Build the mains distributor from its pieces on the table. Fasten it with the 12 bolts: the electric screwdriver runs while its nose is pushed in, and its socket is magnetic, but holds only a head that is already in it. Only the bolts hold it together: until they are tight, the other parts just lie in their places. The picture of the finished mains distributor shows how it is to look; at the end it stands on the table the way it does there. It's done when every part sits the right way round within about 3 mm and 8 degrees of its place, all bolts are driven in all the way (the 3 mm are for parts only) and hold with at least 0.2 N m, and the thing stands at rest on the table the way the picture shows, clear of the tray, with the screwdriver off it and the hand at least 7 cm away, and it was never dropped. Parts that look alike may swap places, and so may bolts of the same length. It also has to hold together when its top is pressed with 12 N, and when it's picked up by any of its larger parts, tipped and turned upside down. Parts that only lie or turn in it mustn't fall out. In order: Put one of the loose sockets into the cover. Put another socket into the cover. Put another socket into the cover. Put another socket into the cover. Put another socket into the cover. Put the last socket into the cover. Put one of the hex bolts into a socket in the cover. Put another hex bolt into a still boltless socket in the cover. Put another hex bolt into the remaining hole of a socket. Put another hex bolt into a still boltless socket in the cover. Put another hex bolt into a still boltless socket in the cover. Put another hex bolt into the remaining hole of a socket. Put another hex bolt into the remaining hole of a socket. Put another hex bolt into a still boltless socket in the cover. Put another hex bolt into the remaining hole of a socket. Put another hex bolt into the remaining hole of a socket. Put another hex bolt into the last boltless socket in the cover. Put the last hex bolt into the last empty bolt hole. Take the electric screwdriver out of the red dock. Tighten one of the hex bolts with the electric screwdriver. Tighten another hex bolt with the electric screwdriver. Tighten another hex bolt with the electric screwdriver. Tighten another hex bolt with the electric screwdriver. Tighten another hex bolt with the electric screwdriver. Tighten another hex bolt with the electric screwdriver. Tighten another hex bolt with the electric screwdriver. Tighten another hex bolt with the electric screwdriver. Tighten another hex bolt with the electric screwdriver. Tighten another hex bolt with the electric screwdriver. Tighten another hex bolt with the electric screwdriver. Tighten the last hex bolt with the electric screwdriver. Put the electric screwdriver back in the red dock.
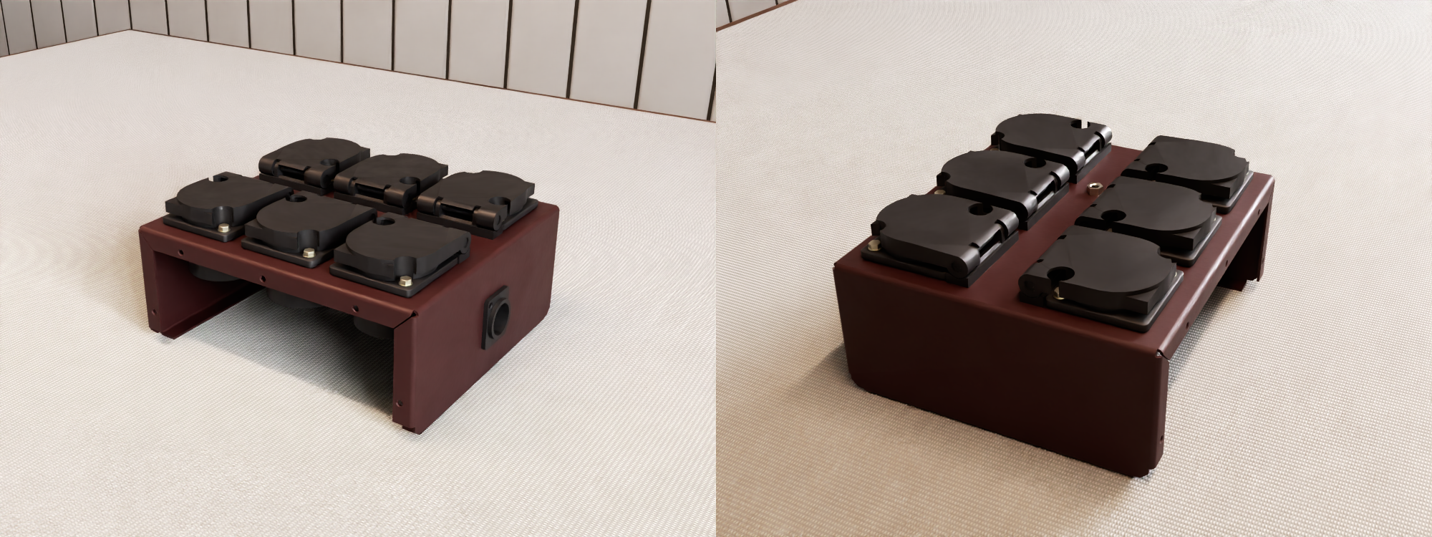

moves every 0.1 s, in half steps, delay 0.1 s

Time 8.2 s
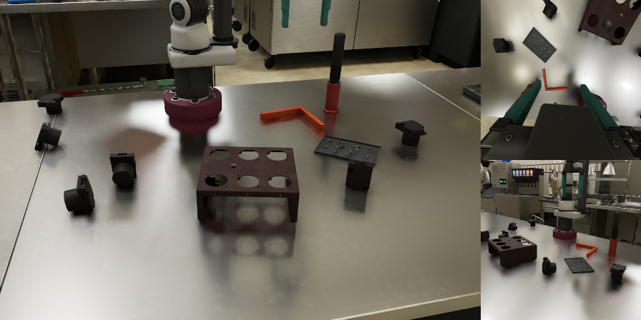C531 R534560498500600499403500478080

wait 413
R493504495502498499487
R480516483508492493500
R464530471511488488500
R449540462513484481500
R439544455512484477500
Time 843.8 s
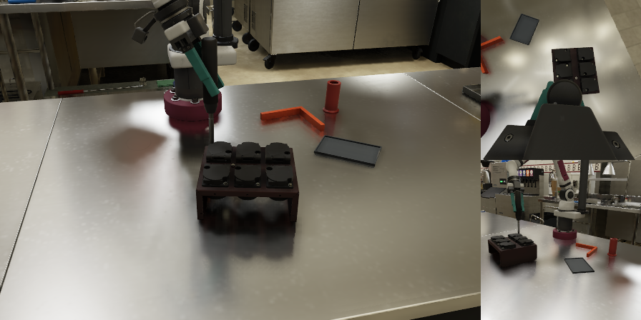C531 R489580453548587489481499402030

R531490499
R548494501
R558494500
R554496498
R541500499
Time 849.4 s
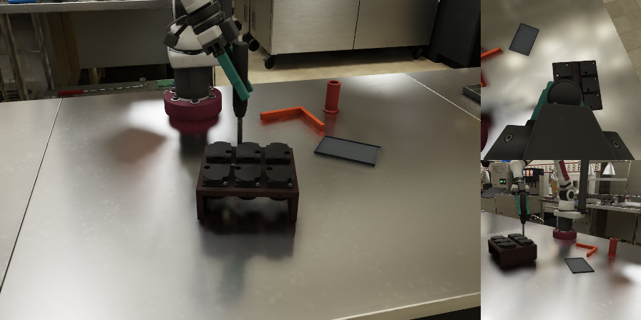C531 R503583452549587489481499402030

hold
hold
hold
R501506502
hold
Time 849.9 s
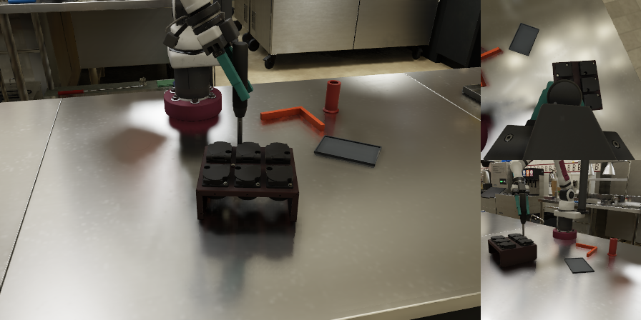C531 R503583452549587489481499402030

hold
R500506500
hold
hold
R500506500
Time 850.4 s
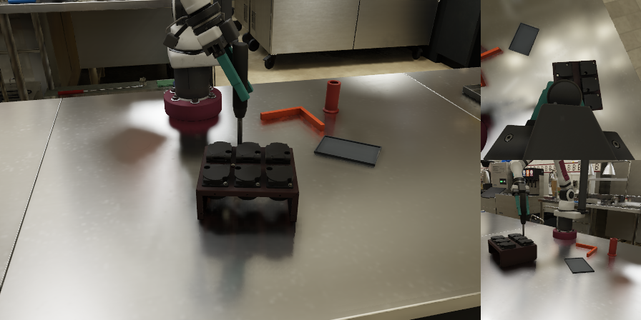C531 R503584452549587489481499402030

hold
hold
R501506502
hold
hold
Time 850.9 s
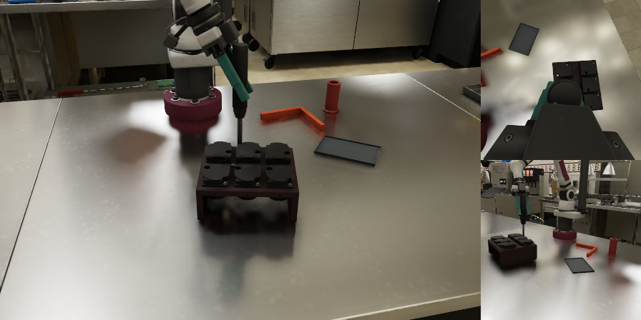C531 R503584452549587489481498402030

hold
R500506500
hold
hold
hold
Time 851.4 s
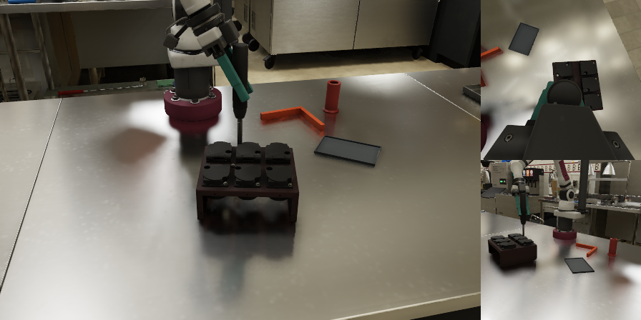C531 R503584452549587489481499402030

R500508500
hold
hold
hold
hold
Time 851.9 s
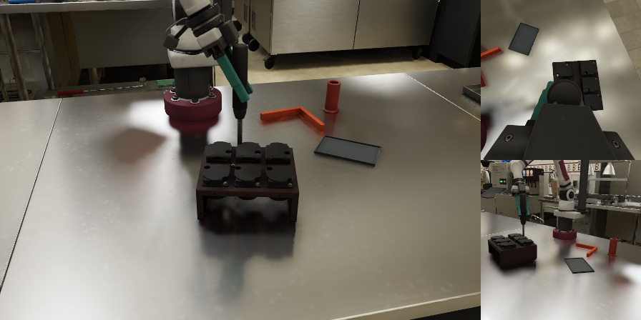C531 R503584452549587489481499402030

hold
R502506499
hold
hold
R500506500
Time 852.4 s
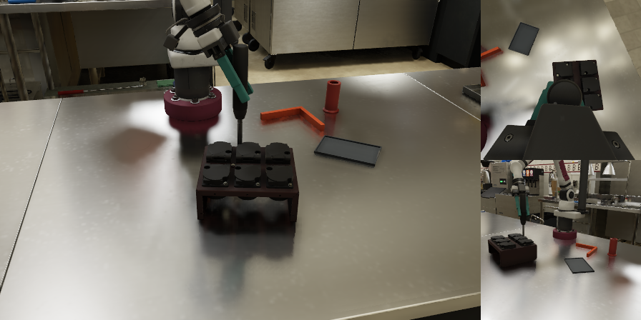C531 R503584452548587490481499402030

hold
R501506502
hold
R501508502
hold
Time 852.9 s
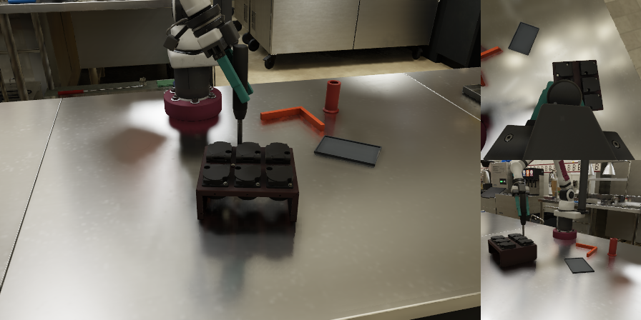C531 R503585452548587489481498402030

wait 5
R501504502
R500498500
R500492500
R500490500
R500484500
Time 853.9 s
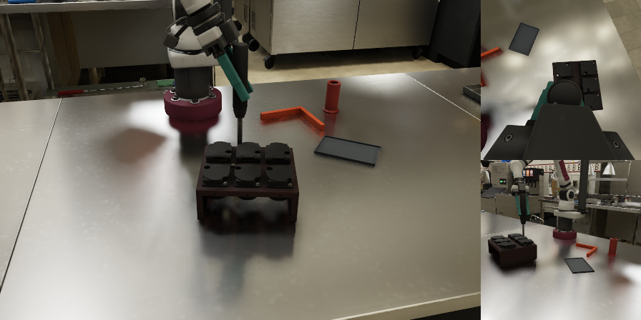C531 R503584452549587489481499402030

R500472500
R505474496
R515486487
R526494475
R534496463
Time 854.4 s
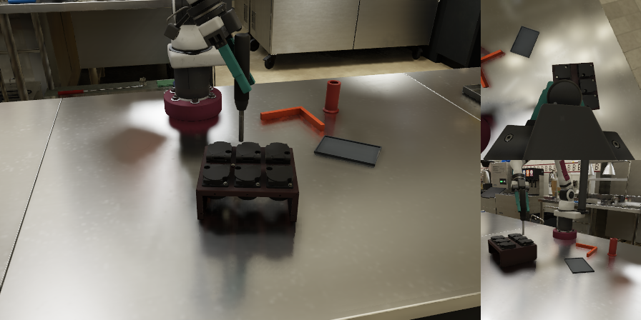C531 R505579450548587490481499402030

R534496460
R529498467
R520502480
R509504492
hold
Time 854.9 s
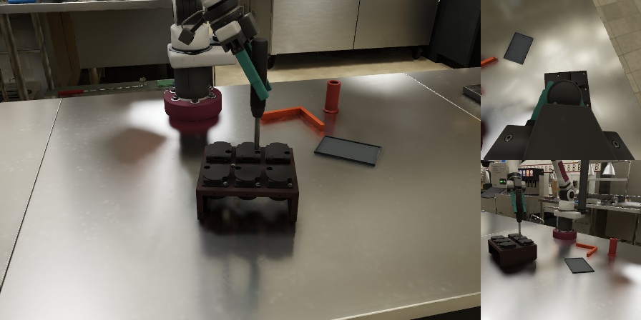C531 R512579442548587490481499402030

hold
hold
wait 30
R500502500
R500504500
R500504500
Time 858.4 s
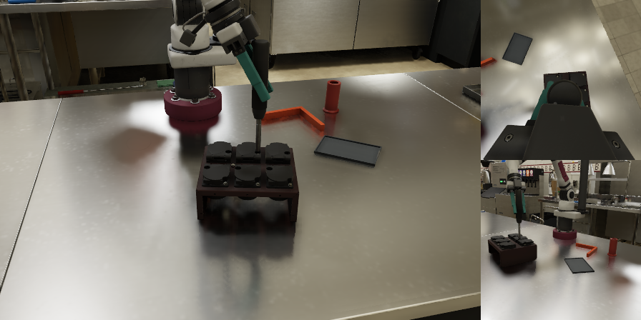C531 R512580442549587489481499402030

R499504498
R499504498
R498504501
R498504501
R500504500
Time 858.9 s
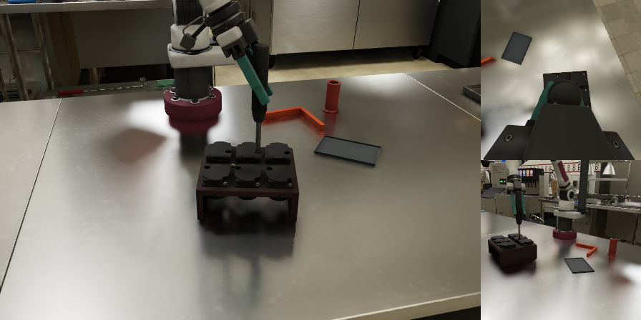C531 R512582442549587489481499402030

R500506500
R500508500
R500508500
R500508500
hold
